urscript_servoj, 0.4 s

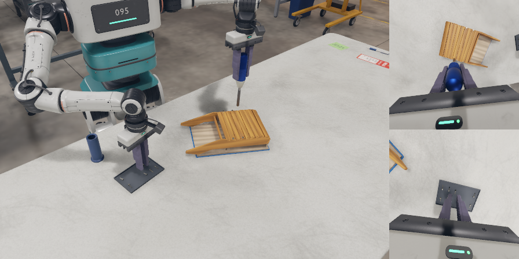R joints 65 25 -75 84 -112 93 34, 489 -114 47, -3 0 -100, 38 -93 -1, 15. L joints 93 64 -80 107 -86 101 -134, 430 324 235, 1 0 -100, 4 -100 0, 37. Torso joints 360. Base. Camera 1227 -339 809, -67 39 -63, 51 86 0
servoj([1.1296, 0.4296, -1.3023, 1.4709, -1.9513, 1.6159, 0.5959]) # right
rq_move(225) # right
servoj([1.6175, 1.1254, -1.4013, 1.8761, -1.4926, 1.7580, -2.3446]) # left
rq_move(181) # left
set_torso([0.360])
set_base([0.000, 0.000, 0.0000])

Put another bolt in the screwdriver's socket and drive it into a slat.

servoj([1.1294, 0.4305, -1.3057, 1.4723, -1.9571, 1.6171, 0.6048]) # right
rq_move(239) # right
servoj([1.6142, 1.1330, -1.4006, 1.8862, -1.4986, 1.7514, -2.3455]) # left
rq_move(201) # left
set_base([0.000, 0.000, -0.0004])
